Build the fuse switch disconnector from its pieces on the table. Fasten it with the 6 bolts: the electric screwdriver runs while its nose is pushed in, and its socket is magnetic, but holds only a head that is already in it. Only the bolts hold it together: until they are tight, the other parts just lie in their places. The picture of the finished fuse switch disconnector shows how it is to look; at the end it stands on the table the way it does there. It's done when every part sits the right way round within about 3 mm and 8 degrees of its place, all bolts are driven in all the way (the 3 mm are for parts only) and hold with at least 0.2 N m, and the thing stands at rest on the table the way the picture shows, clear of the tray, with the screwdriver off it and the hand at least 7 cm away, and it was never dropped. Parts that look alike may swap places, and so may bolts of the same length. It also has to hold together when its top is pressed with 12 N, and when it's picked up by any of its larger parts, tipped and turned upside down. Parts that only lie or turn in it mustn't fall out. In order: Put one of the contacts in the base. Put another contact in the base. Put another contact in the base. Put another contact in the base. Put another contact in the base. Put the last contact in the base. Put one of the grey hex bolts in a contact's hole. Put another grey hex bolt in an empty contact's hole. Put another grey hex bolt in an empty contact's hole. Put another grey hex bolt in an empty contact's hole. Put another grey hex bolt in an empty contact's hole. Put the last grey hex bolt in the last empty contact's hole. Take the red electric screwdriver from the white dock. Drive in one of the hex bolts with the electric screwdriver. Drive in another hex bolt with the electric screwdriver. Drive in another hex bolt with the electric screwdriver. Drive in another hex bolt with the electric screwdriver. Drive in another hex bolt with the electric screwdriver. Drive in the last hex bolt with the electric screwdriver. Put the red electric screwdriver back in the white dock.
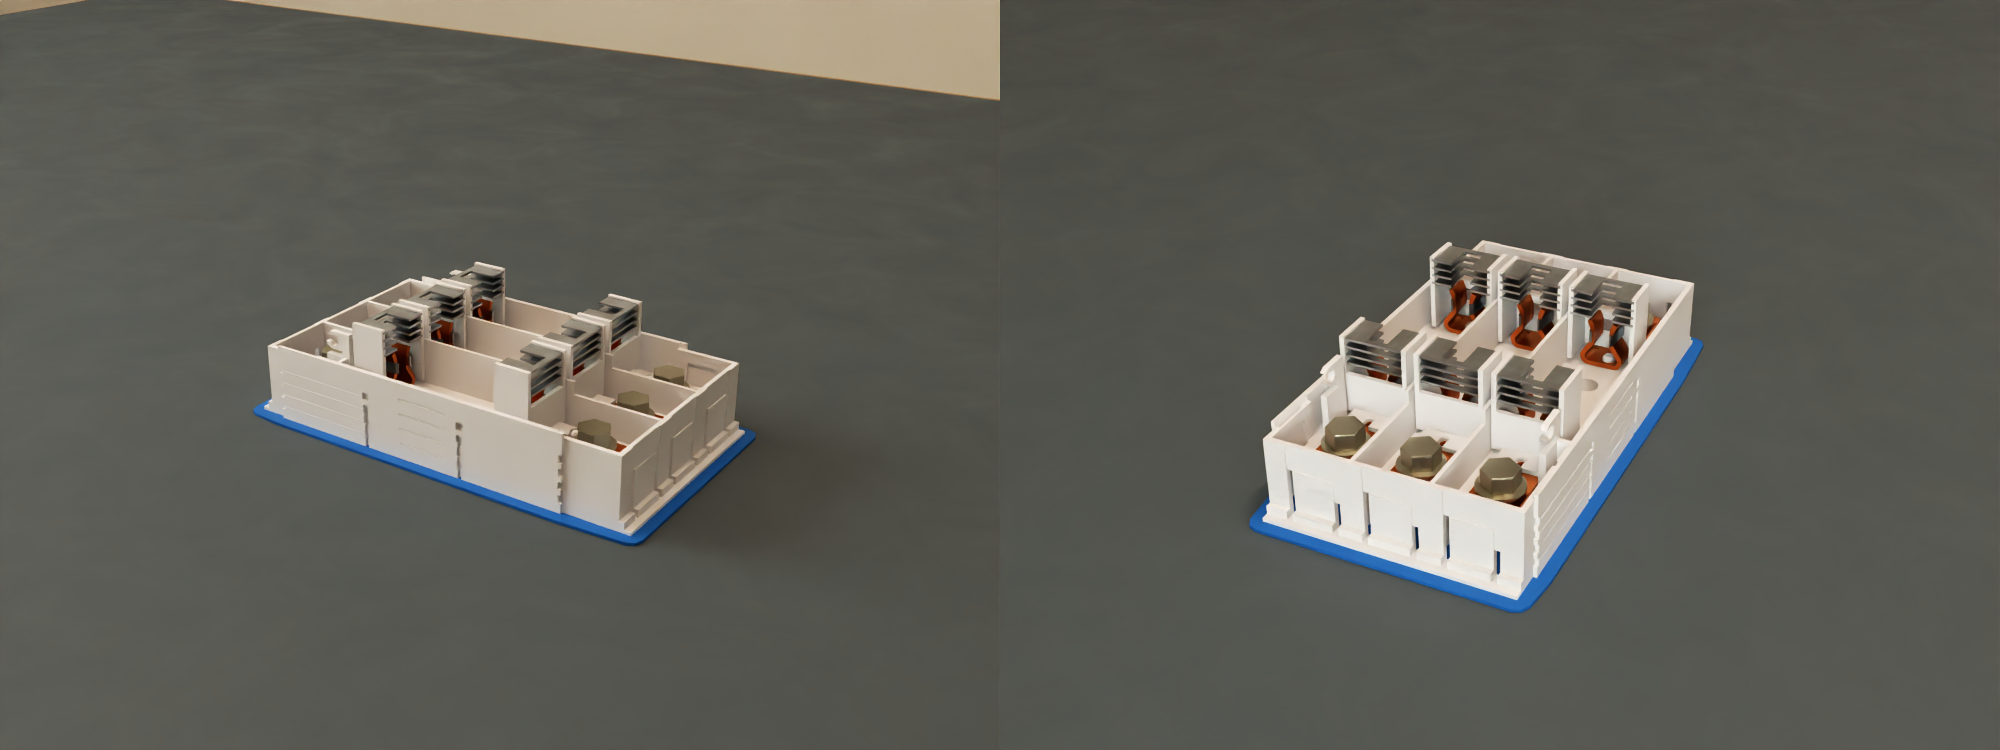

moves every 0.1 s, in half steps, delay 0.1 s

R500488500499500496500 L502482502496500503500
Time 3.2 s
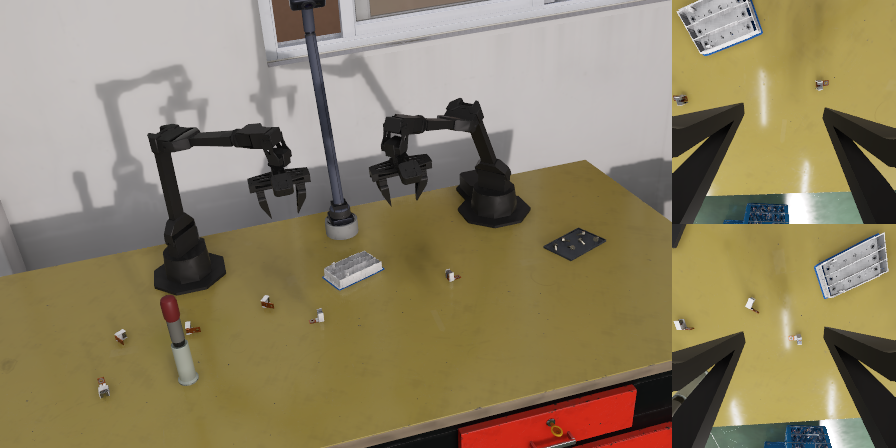C530 R445715643499600501597501523066 L517716648501600501598499522066

hold
hold
L502482502
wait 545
R503492496 L504480501496502503500
R509500491498500498500 L506480497493504505500
R519516480498500498493 L509484489491514509490
R533538464 L518494474486528512500
R545558447497500496489 L525500461480544516479
R555576433 L533510448474558515500
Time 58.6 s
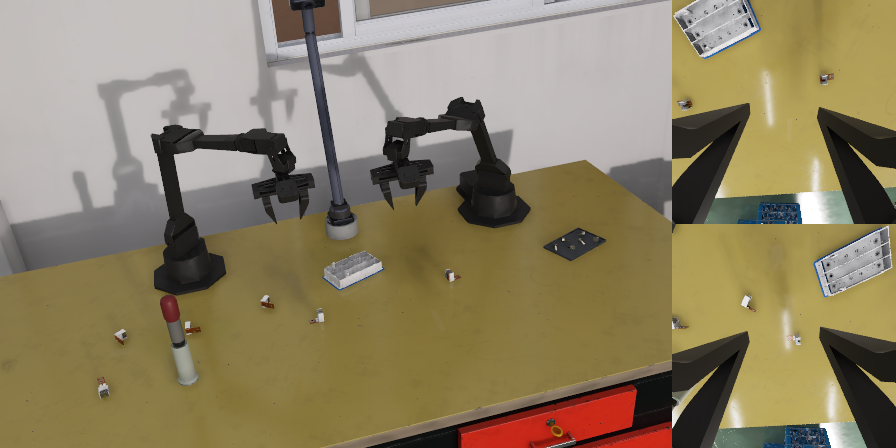C530 R447720640498600501597502523055 L518718645499600499599501511052

R558590425497502494492 L540516443468566514485
R557598421 L546520443466570512500
R553604420497502496491 L549518448464566509489
R549608422 L546514456465560507500
R542606427497500496494 L539506467469548506500
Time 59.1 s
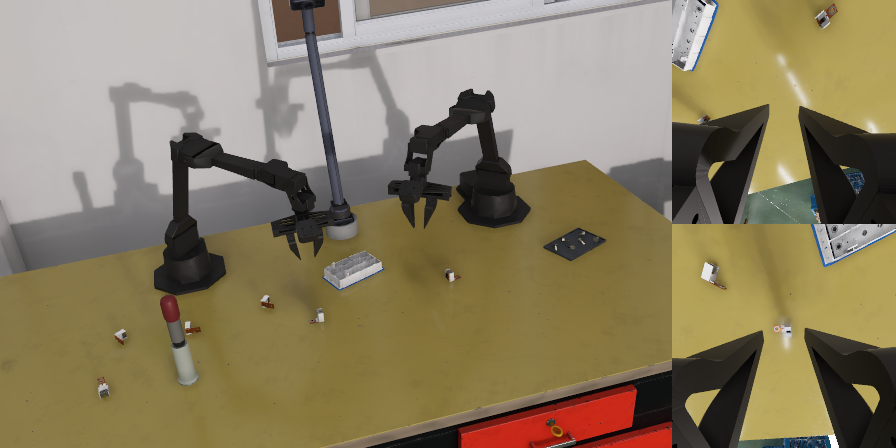C530 R458741627499600501597501523034 L526728634489598485592504462024

R533600434 L527494479475532505500
R526582443497502494500 L515482490483516504500
R518554458
R514526472 L502470500491502505503
L502468500
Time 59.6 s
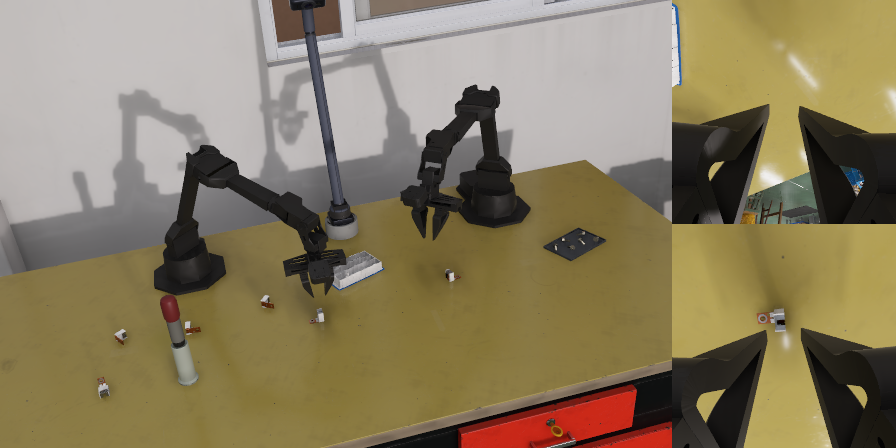C530 R462761616499600501597501522028 L530732630485596478584500445025

R511492489497500496503 L502466500491502505496
R509488491
R509488493497500496496
L504468501
hold
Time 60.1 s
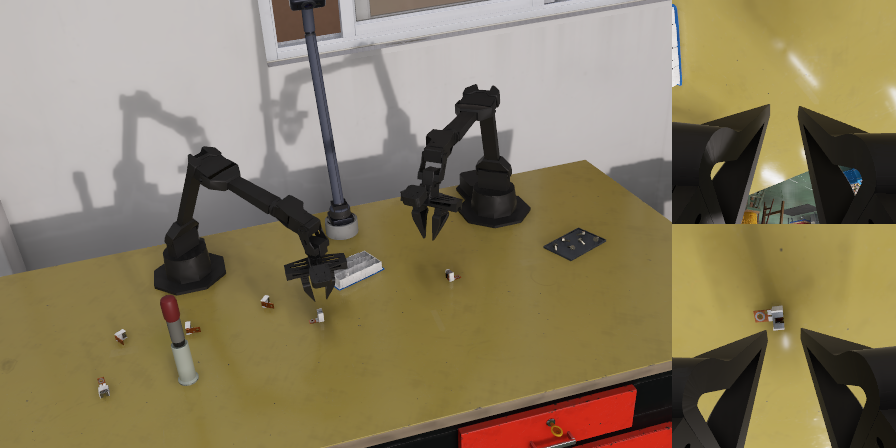C530 R462762615499600500597500522027 L530732630485596477583500445023

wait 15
R504492497
R502500500498498498503
R497510504498498500500
R495522505498496502493
R495532505496496501500
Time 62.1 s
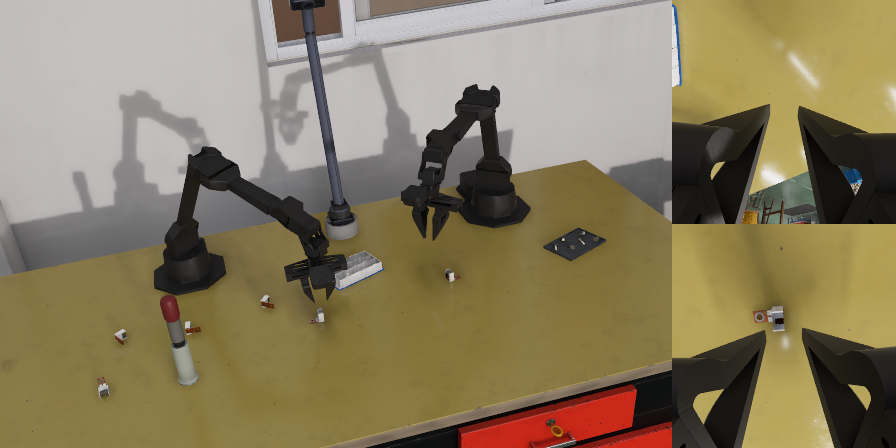C530 R462763616499600500597501523029 L530732630485596477583500445023

R495538505496494501500
R497534504
R498528502
R500520502
R502512500
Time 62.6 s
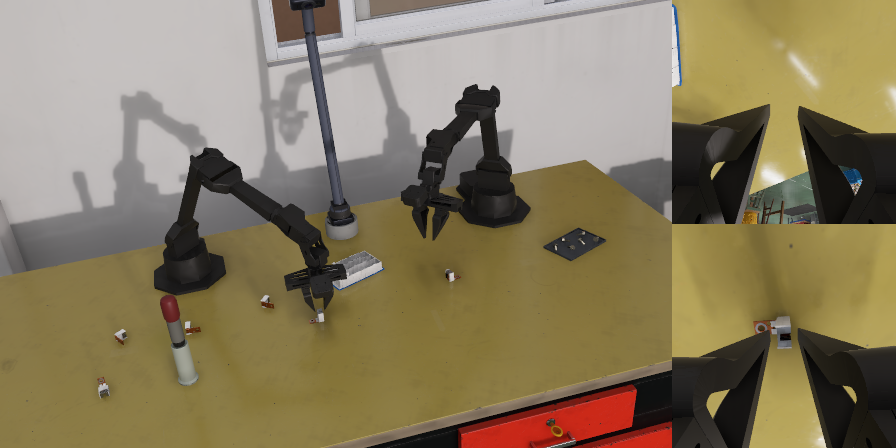C530 R461771616498600499597502525023 L530732630485596477583500445023

R504506501
R504502501498498500500
hold
hold
hold
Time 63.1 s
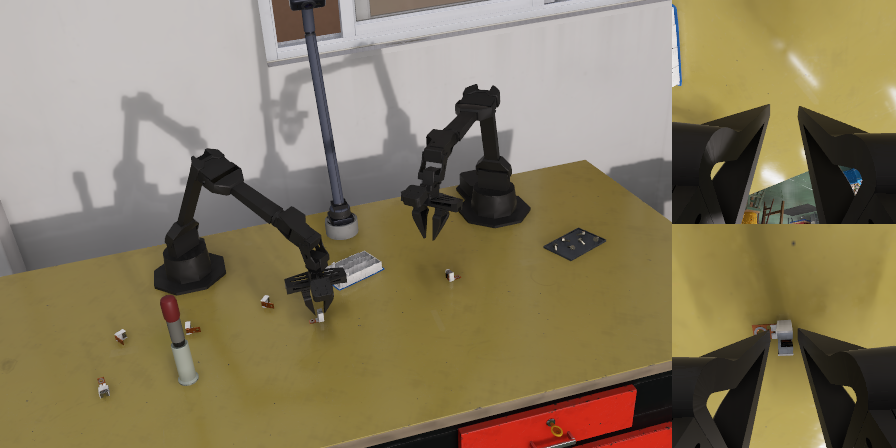C530 R460773616497600499597503525023 L530732630485596477583500445023

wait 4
L502468500494500503500
hold
R504494501498498498477
hold
hold
R504494499
R504494499498500498500
R506480497497500496500
R509462495495500493500
R511442493
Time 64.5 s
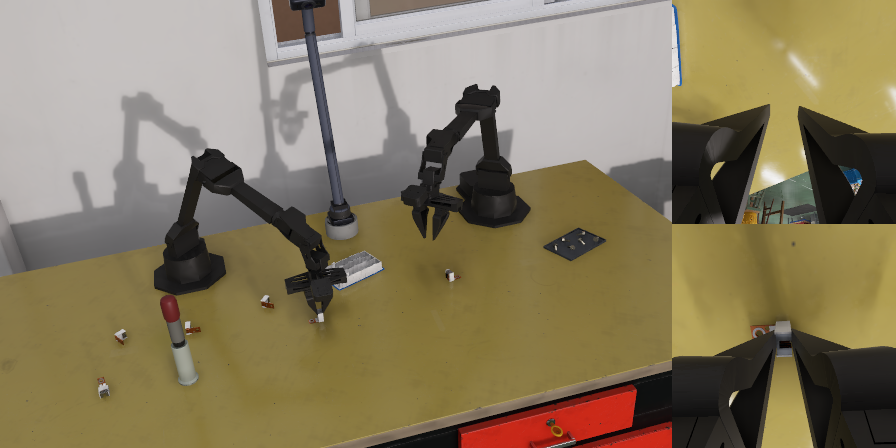C530 R461773617497600498597503526012 L530732630485596477583500445023

R509424493
R511406493493500491500
R511402493
R509410493
R509426493
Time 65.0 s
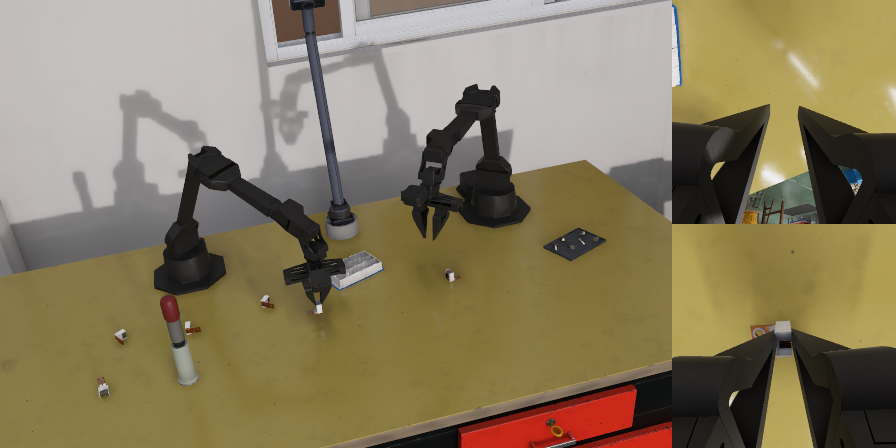C530 R460765617497600498597503525012 L530732630485596477583500445023

R509442493
hold
hold
hold
hold
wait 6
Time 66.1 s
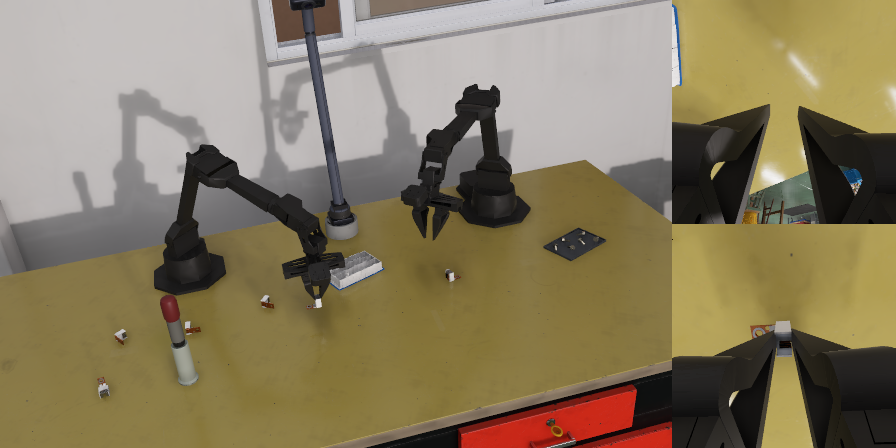C530 R460762617497600498597503525012 L530732630485596477583500445023

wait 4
R511460495
R512458500
R519454509495496491500
R533440526495492491500
R546428548495486489500
R561420573495480489500
R567424591497474490500
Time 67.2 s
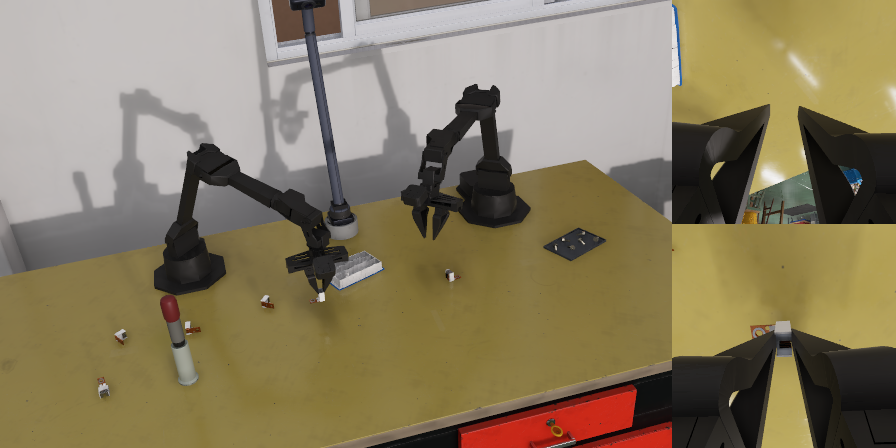C530 R464759621498600498596503529012 L530732630485596477583500445023

R569442606499472492500
R564462613501470494500
R557480616501470496500
R550496613501472496500
R543506600499474496500
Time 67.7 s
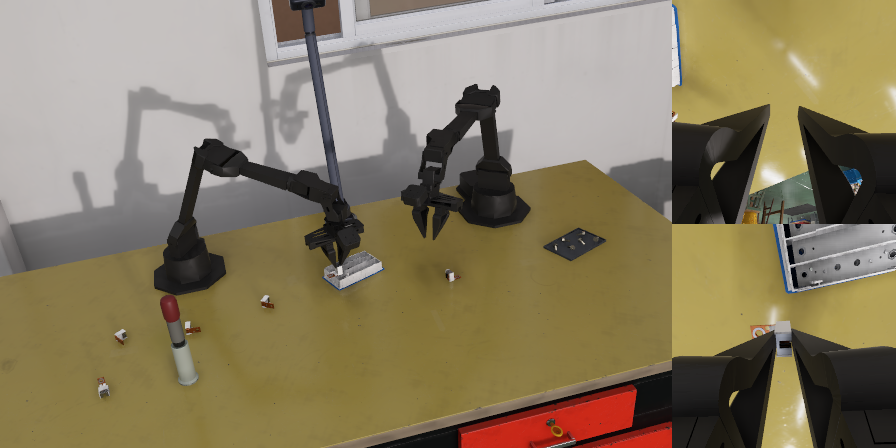C530 R475755643498600499588502547012 L530732630485596477583500445023

R533514583499480496500
R521514555500486498500
R512508532
hold
hold
